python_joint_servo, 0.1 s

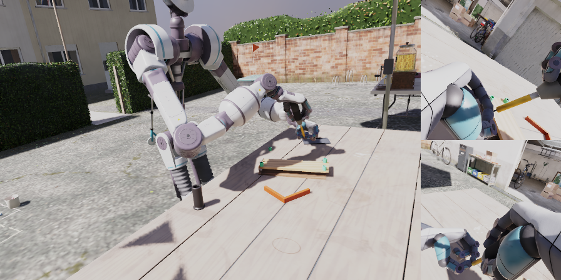R joints 44 16 -58 114 22 -71 48, 549 209 999, 2 32 -95, 88 44 17, 22, tips 23 37 153, 33 77 154, 8 81 153. L joints 1 44 -13 98 110 -30 2, 568 254 873, 11 -92 -37, -99 -13 2, 0, tips 23 -51 133, 28 -66 135, 9 -55 83. Torso joints 568. Base. Camera 1056 -1065 1352, -61 73 -31, 78 61 -11
right.servo_j([0.772, 0.277, -1.015, 1.982, 0.390, -1.242, 0.838])
right.gripper.move(0.022)
right.move_thumb(0.023, 0.037, 0.153)
right.move_index(0.033, 0.077, 0.154)
right.move_middle(0.008, 0.081, 0.153)
left.servo_j([0.018, 0.775, -0.220, 1.717, 1.918, -0.516, 0.039])
left.gripper.move(0.000)
left.move_thumb(0.023, -0.051, 0.133)
left.move_index(0.028, -0.066, 0.135)
left.move_middle(0.009, -0.055, 0.083)
torso.move(0.568)
base.move(0.000, 0.000, 0.000)

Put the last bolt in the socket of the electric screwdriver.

right.servo_j([0.741, 0.227, -0.992, 1.988, 0.293, -1.357, 0.970])
right.gripper.move(0.007)
right.move_thumb(0.023, 0.062, 0.145)
right.move_index(0.032, 0.070, 0.152)
right.move_middle(0.008, 0.062, 0.144)
left.servo_j([0.018, 0.774, -0.219, 1.717, 1.919, -0.516, 0.038])
left.move_thumb(0.024, -0.054, 0.131)
left.move_index(0.028, -0.064, 0.134)
